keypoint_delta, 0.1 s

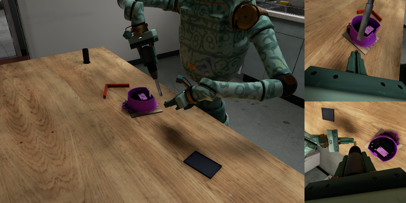R 1 388 962, 33 92 -23, -88 38 29, 37. L 79 556 905, -65 61 46, 58 0 82, 3. Base. Camera 649, 1 52 86, 100 -2 0

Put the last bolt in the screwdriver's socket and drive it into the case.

R503509499496500499514495493 L497501503497501496502501503 B500500500
